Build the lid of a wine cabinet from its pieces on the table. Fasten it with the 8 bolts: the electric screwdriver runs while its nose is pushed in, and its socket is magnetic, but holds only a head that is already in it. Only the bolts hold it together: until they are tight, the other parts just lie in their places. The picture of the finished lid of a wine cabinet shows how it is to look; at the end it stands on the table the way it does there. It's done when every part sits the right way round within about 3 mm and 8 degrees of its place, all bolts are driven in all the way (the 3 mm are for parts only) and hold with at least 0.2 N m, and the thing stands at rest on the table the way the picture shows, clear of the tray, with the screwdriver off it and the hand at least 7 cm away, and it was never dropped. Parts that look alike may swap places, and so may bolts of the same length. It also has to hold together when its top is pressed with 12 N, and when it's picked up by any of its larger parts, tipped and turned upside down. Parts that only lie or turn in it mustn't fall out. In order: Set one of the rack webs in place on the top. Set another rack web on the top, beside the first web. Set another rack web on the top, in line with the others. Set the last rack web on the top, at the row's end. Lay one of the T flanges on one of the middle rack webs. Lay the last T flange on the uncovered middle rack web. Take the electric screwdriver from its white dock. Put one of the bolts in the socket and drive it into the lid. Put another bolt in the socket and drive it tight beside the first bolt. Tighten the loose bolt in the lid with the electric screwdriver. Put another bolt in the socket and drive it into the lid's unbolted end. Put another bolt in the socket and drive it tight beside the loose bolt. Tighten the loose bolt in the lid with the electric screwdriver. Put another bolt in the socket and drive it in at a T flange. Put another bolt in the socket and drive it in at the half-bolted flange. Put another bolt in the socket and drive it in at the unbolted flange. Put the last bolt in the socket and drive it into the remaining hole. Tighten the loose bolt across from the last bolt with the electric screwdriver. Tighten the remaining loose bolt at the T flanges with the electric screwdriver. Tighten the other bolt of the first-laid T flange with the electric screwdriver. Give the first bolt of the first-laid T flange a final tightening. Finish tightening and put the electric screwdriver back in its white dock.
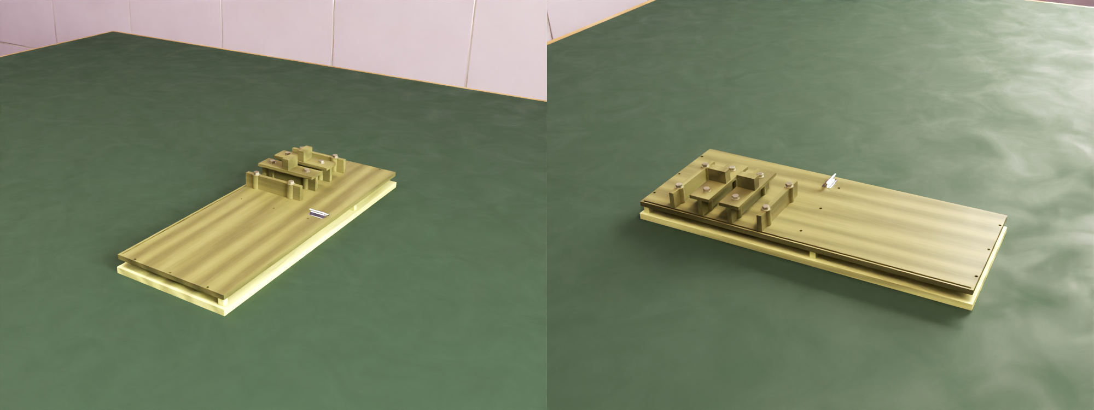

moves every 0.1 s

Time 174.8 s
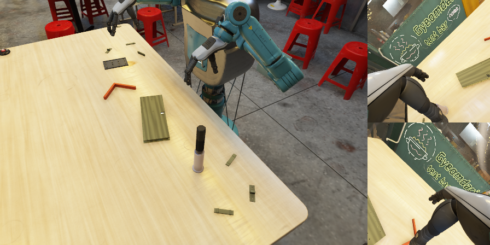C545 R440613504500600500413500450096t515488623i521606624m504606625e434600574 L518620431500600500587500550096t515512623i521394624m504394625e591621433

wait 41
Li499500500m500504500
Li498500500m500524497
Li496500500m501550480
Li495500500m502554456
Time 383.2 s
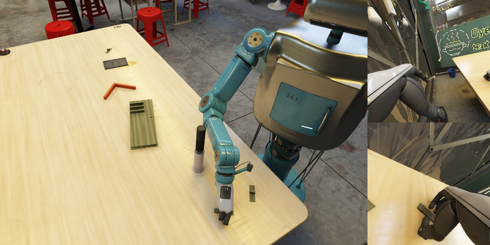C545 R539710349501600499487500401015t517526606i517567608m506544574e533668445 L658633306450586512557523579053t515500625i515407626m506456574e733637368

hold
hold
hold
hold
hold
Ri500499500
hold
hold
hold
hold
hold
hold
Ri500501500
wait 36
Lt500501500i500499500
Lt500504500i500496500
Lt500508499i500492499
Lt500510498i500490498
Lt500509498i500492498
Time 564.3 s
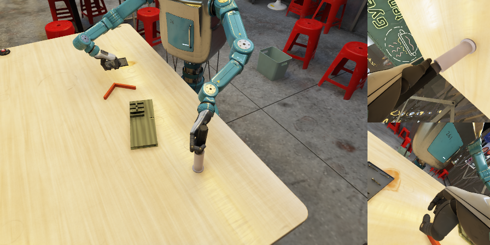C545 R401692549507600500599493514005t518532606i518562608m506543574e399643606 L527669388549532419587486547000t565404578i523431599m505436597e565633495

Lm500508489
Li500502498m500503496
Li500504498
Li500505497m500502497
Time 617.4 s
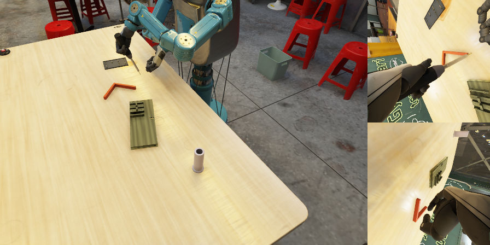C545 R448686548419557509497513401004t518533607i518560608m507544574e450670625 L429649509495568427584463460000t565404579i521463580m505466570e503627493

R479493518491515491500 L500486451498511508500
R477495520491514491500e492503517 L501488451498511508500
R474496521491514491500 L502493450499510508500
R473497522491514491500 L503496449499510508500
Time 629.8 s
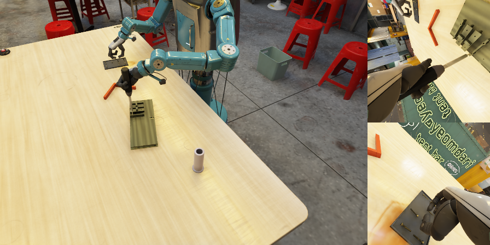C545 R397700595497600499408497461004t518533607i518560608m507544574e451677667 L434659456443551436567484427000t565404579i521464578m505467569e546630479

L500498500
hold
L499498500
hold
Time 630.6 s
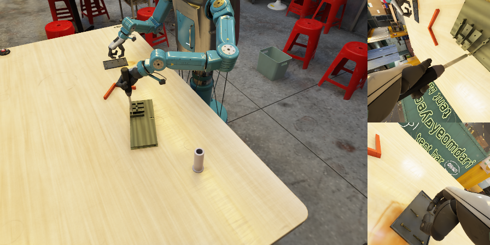C545 R397700595497600499408497461004t518533607i518560608m507544574e451677667 L433659455443551436567484427000t565404579i521464578m505467569e546630479

hold
L500501500
hold
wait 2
L500500500
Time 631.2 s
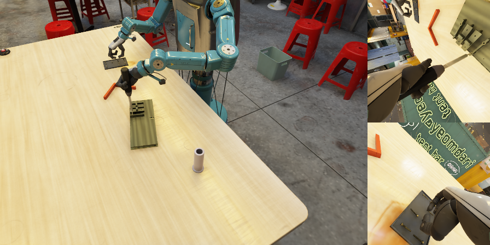C545 R397700595497600499408497461004t518533607i518560608m507544574e451677667 L433659455443552436567484427000t565404579i521464578m505467569e546630479

L500499500
L500498500
hold
hold
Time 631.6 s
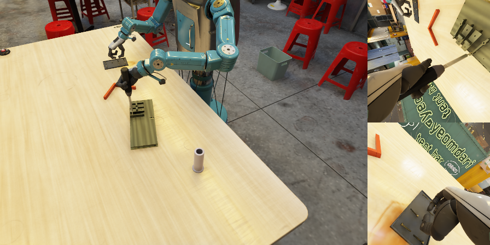C545 R397700595497600499408497461004t518533607i518560608m507544574e451677667 L433659455443551436567484427000t565404579i521464578m505467569e546630479

hold
hold
hold
hold
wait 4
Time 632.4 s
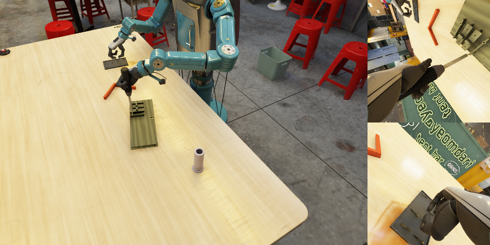C545 R397700595497600499408497461004t518533607i518560608m507544574e451677667 L433659455443551436567484427000t565404579i521464578m505467569e546630479

hold
hold
hold
hold
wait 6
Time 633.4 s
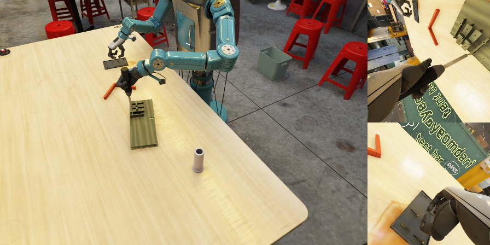C545 R397700595497600499408497461004t518533607i518560608m507544574e451677667 L433659455443551436567484428000t565404579i521464578m505467569e546630479

hold
hold
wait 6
L501499500
hold
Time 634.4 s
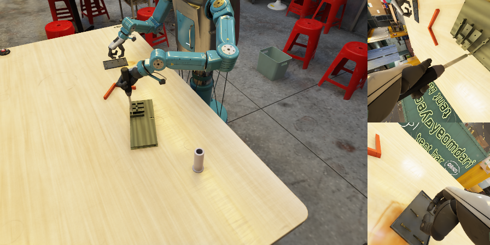C545 R397700595497600499408497461004t518533607i518560608m507544574e451677667 L433659455443551436567484428000t565404579i521464578m505467569e546630479

L501500500
hold
L501501500
L501501500
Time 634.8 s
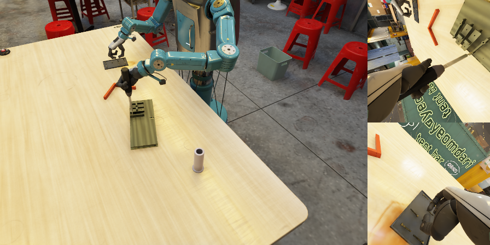C545 R397700595497600499408497461004t518533607i518560608m507544574e451677667 L434659455443551436567484428000t565404579i521464578m505467569e546630479

hold
L500501500
hold
L500501500
hold
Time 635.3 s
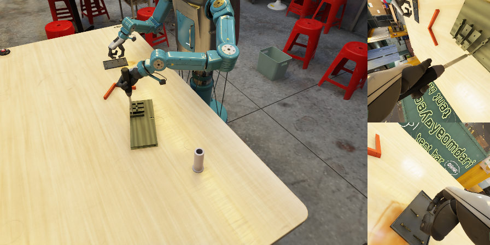C545 R397700595497600499408497461004t518533607i518560608m507544574e451677667 L434659455443551436567484427000t565404579i521464578m505467569e546630479

hold
L500500500
L500498499
hold
L499498500
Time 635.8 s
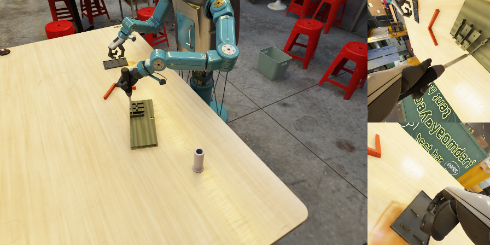C545 R397700595497600499408497461004t518533607i518560608m507544574e451677667 L434659455443552436567484427000t565404579i521464578m505467569e546630479

hold
L500499501
L500500501
L500501501
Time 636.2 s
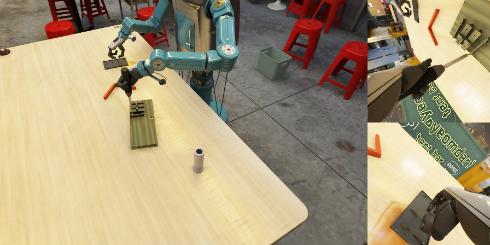C545 R397700595497600499408497461004t518533607i518560608m507544574e451677667 L434659455443551436567484428000t565404579i521464578m505467569e546630479

hold
L500501500
hold
hold
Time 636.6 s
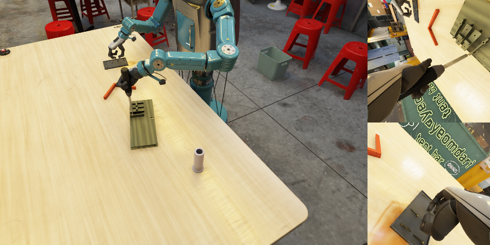C545 R397700595497600499408497461004t518533607i518560608m507544574e451677667 L433659455443551436567484427000t565404579i521465578m505467569e546630479

hold
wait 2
L499499500i500500492
L499498500
hold
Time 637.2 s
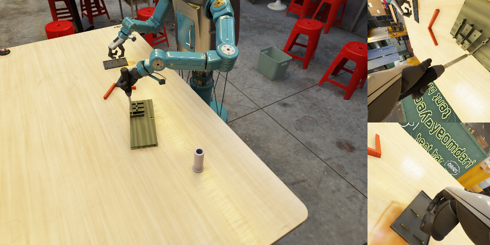C545 R397700595497600499408497461004t518533607i518560608m507544574e451677667 L433659455443552436567484427000t565404579i521465578m505467569e545630479

hold
hold
hold
hold
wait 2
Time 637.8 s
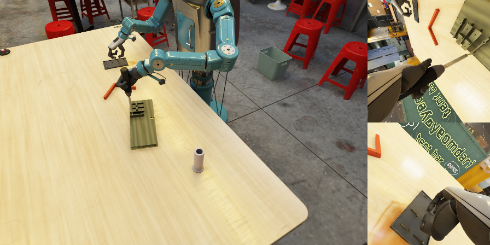C545 R397700595497600499408497461004t518533607i518560608m507544574e451677667 L433659455443551436567484427000t565404579i521465578m505467569e546630479

hold
hold
hold
hold
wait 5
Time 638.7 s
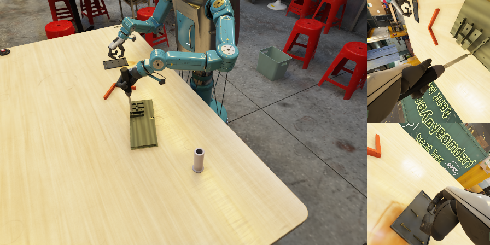C545 R397700595497600499408497461004t518533607i518560608m507544574e451677667 L433659455443551436567484428000t565404579i521465578m505467569e546630479

hold
hold
hold
hold
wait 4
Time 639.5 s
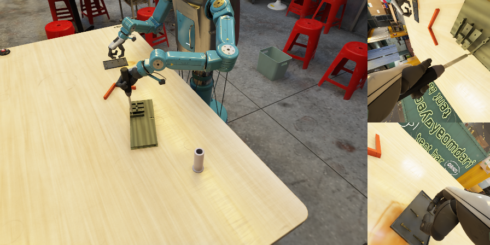C545 R397700595497600499408497461004t518533607i518560608m507544574e451677667 L433659455443551436567484428000t565404579i521465578m505467569e546630479

hold
hold
hold
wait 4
L500499501
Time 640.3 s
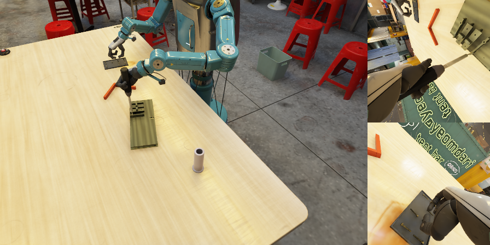C545 R397700595497600499408497461004t518533607i518560608m507544574e451677667 L433659455443551436567484428000t565404579i521465578m505467569e546630479

hold
L500500502
L500501501
L500501501
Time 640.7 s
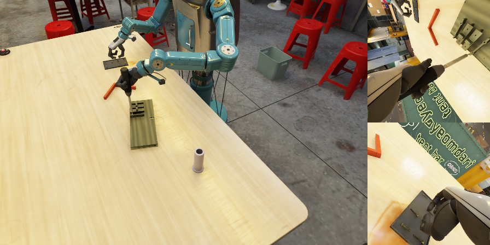C545 R397700595497600499408497461004t518533607i518560608m507544574e451677667 L433659455443551436567484428000t565404579i521465578m505467569e545631479

L500501501
hold
hold
hold
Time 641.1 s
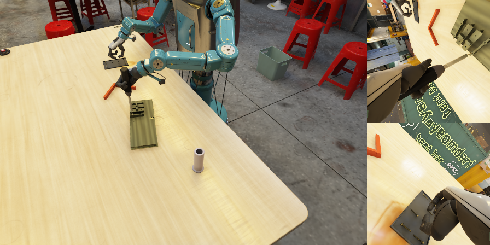C545 R397700595497600499408497461004t518533607i518560608m507544574e451677667 L433659456443551436567484427000t565404579i521465578m505467569e545631479

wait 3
L500500500
L500498500
hold
L501498499
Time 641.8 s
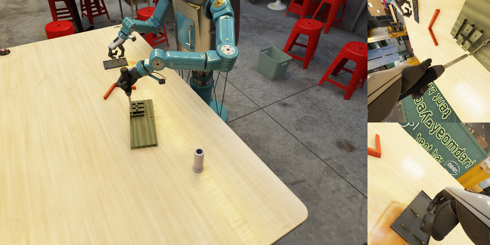C545 R397700595497600499408497461004t518533607i518560608m507544574e451677667 L433659456443551436567484427000t565404579i521465578m505467569e545631479

L501499499
hold
L500500500
L500501500
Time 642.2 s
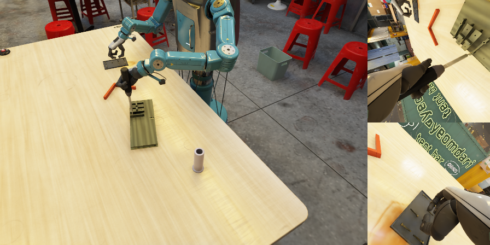C545 R397700595497600499408497461004t518533607i518560608m507544574e451677667 L433659455443551436567484427000t565404579i521465578m505467569e546631479

hold
L500501500
hold
hold
